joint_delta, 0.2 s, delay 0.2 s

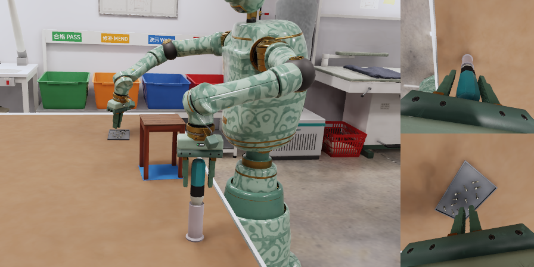R joints 88 40 -109 76 -124 74 -113, 569 -310 48, 13 -13 -98, 70 72 0, 10. L joints 88 86 -92 77 -116 93 46, 393 625 159, 0 0 -100, 99 -13 0, 52. Torso joints 316. Base. Camera 620 1620 588, -21 -94 -28, -98 21 5

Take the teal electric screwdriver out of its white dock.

R500500500501499500501500 L498500499500502497501488 B500500500
